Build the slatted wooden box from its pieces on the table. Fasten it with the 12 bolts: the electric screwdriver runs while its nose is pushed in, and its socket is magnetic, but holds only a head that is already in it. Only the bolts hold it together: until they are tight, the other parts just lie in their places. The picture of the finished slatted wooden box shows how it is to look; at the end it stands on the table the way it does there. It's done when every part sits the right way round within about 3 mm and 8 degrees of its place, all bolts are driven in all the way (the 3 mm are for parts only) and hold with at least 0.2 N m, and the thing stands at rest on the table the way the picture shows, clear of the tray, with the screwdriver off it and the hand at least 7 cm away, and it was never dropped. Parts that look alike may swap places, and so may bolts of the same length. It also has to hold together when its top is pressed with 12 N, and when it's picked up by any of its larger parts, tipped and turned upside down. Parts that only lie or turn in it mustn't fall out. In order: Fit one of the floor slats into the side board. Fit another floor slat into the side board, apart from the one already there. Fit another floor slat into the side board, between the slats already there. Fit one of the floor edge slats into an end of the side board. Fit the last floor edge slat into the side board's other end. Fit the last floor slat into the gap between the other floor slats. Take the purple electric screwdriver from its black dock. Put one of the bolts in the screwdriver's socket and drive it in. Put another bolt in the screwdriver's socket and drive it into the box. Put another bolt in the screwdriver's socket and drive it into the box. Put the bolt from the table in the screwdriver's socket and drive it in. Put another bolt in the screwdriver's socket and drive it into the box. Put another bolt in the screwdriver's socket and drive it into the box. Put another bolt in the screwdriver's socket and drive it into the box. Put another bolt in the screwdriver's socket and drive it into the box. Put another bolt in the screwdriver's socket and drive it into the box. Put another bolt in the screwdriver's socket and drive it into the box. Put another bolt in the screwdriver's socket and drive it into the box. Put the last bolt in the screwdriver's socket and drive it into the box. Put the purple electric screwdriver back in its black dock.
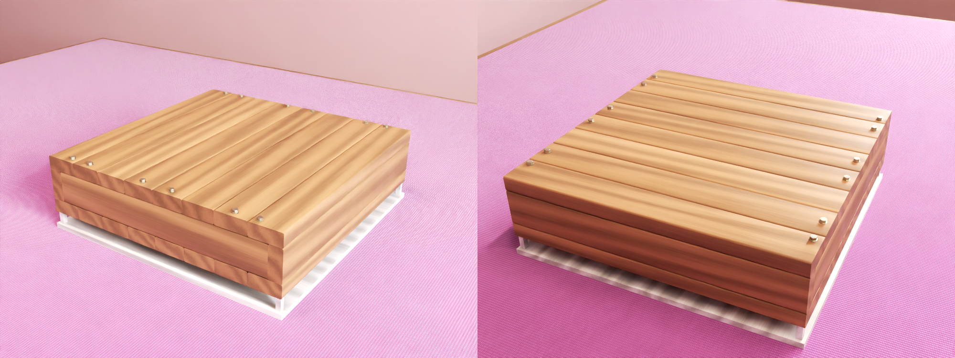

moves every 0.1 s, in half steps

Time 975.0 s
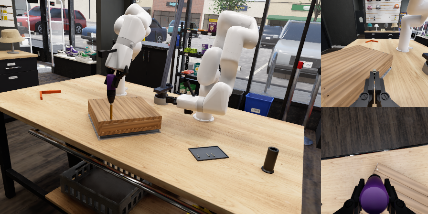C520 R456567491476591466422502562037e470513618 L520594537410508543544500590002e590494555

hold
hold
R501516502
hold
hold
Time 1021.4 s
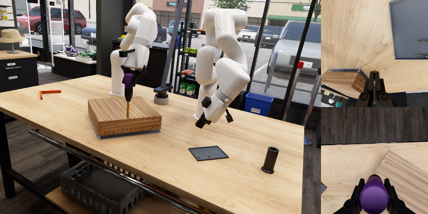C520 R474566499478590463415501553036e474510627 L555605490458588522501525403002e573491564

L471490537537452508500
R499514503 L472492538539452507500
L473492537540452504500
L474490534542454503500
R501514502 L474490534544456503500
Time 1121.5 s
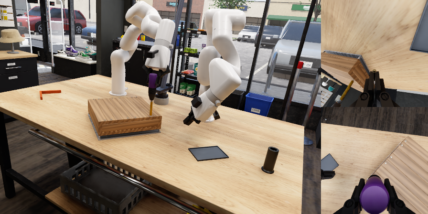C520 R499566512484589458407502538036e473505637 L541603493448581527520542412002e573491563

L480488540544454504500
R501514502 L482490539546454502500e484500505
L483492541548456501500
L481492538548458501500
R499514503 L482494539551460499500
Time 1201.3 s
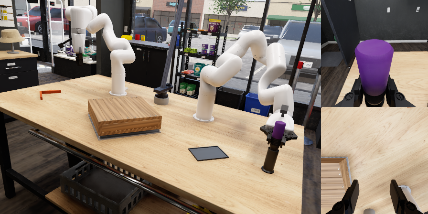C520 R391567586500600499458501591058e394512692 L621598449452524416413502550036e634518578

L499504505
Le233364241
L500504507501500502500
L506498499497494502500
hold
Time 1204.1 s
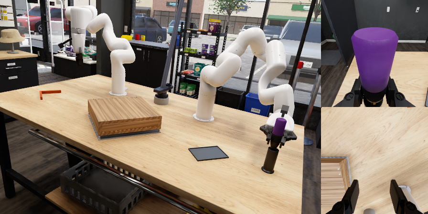C520 R392567586500600499458501591058e394512692 L620598450451525416413499550036e631514574

L501498502497502499500
hold
hold
hold
L501498502
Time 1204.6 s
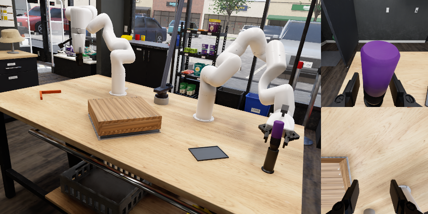C520 R392567586500600499458501591058e394512692 L621598450451524417414500551056e631514575

L502496508
L507490515
L513482525
L522472536
L528466546
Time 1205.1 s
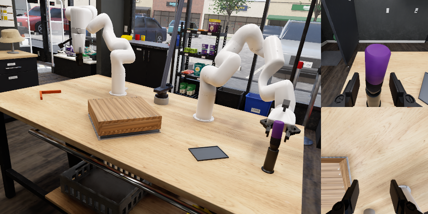C520 R392567586500600499458501591058e394512692 L624593456451525416414500551056e627510578

L528462551
L526466547
L526474543
L515482528
L512490516
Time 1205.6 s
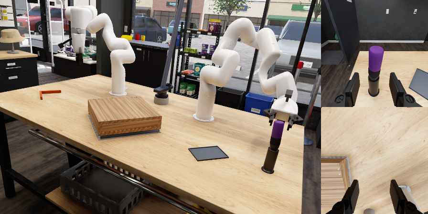C520 R391567586500600499458501591058e394512692 L630586466451525416414500551056e616502583

L503494505500502500500
Le503502505
L500498500
hold
hold
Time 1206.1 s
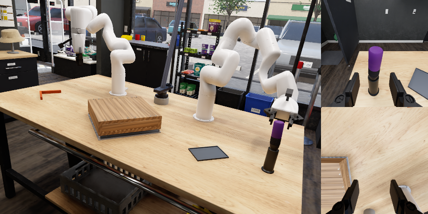C520 R392567586500600499458501591058e394512692 L630586467450525417414500551056e616502584

hold
hold
hold
hold
hold
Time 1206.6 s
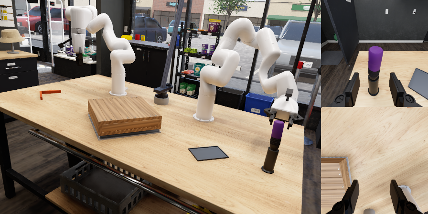C520 R392567586500600499458501591058e394512692 L630586467450525417414500551056e616502584

done
